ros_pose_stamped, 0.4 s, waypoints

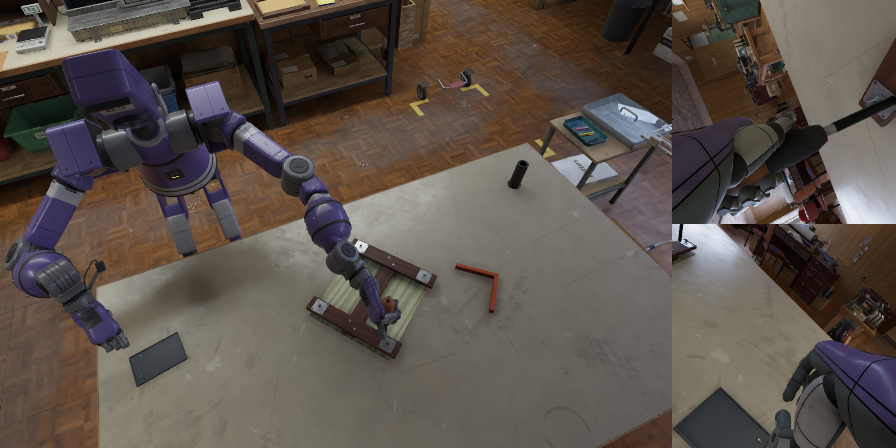R 559 -210 172, 0 0 -100, 94 35 0, 4, tips 18 33 106, 18 61 108, 6 43 74, -10 40 66. L 796 481 182, 47 82 -33, -85 52 9, 0, tips 65 -96 79, 21 -30 71, 5 -25 64, -11 -25 57. Base. Camera 1136 202 1119, -58 19 -79, 37 93 -5
right_pose: {position: {x: 0.5588, y: -0.2105, z: 0.1716}, orientation: {x: 0.572, y: 0.820, z: -0.001, w: 0.002}}
right_gripper: {position: 0.0042}
right_thumb: {thumb_x: 0.0176, thumb_y: 0.0328, thumb_z: 0.1065}
right_index: {index_x: 0.0181, index_y: 0.0609, index_z: 0.1082}
right_middle: {middle_x: 0.0064, middle_y: 0.0432, middle_z: 0.0739}
right_ring: {ring_x: -0.0099, ring_y: 0.0403, ring_z: 0.0662}
left_pose: {position: {x: 0.7956, y: 0.4807, z: 0.1821}, orientation: {x: -0.376, y: 0.723, z: 0.313, w: 0.487}}
left_gripper: {position: 0.0000}
left_thumb: {thumb_x: 0.0650, thumb_y: -0.0957, thumb_z: 0.0790}
left_index: {index_x: 0.0214, index_y: -0.0296, index_z: 0.0711}
left_middle: {middle_x: 0.0054, middle_y: -0.0254, middle_z: 0.0638}
left_ring: {ring_x: -0.0112, ring_y: -0.0251, ring_z: 0.0565}
base: {forward: 0.0000, left: 0.0000, turn_left: 0.000}

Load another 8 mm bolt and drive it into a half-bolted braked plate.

right_pose: {position: {x: 0.5582, y: -0.2108, z: 0.1718}, orientation: {x: 0.572, y: 0.820, z: -0.001, w: 0.002}}
right_thumb: {thumb_x: 0.0177, thumb_y: 0.0326, thumb_z: 0.1070}
right_index: {index_x: 0.0181, index_y: 0.0608, index_z: 0.1081}
right_ring: {ring_x: -0.0099, ring_y: 0.0400, ring_z: 0.0665}
left_pose: {position: {x: 0.7951, y: 0.4816, z: 0.1819}, orientation: {x: -0.377, y: 0.724, z: 0.312, w: 0.486}}
left_thumb: {thumb_x: 0.0643, thumb_y: -0.0963, thumb_z: 0.0798}
left_index: {index_x: 0.0214, index_y: -0.0296, index_z: 0.0686}
left_middle: {middle_x: 0.0057, middle_y: -0.0289, middle_z: 0.0606}
left_ring: {ring_x: -0.0116, ring_y: -0.0274, ring_z: 0.0531}
base: {forward: -0.0001, left: 0.0001, turn_left: 0.000}
